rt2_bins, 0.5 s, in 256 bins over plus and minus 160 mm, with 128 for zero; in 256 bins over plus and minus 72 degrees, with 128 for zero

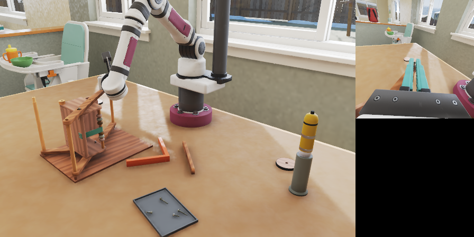R 278 -138 964, -49 -85 -16, -87 50 2, 6. Camera 865 758 1261, -66 -64 -40, -69 72 0

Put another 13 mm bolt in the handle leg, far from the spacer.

0 128 129 132 128 128 128 255
